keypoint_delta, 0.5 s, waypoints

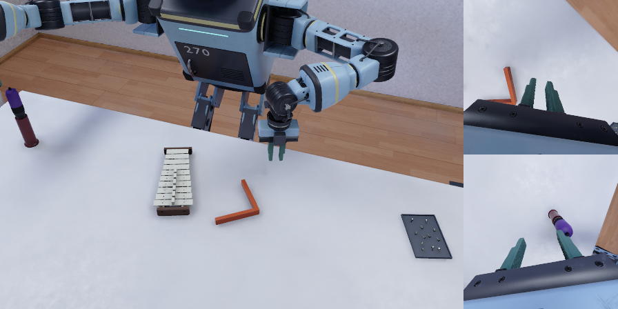R -715 706 1084, 0 100 0, 9 0 100, 62. L 132 862 961, 0 100 0, 100 0 4, 20. Base. Camera 965, 0 67 75, 100 0 0

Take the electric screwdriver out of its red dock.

R520500557524501503479500501 L506500500501499500501499500 B500500500
